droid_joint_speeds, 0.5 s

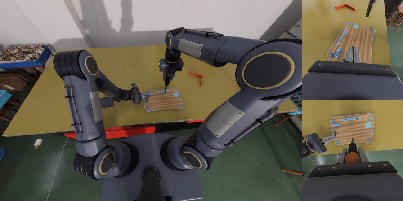R joints -35 21 -20 93 -13 73 20, 443 -140 277, 0 0 -100, 0 -100 0, 34. L joints -17 51 -20 114 96 51 20, 453 -17 88, 21 -84 -50, -97 -25 1, 3. Torso joints 480. Base. Camera 40 -6 717, 51 -5 -86, -9 -100 0

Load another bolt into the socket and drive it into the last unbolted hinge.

[0.00, 0.00, 0.00, 0.01, 0.00, -0.01, 0.00, 0.78, 0.10, 0.50, 0.37, -0.44, -0.04, 0.54, -0.15, 0.95, 0.002, 0.000, 0.000, 0.000]
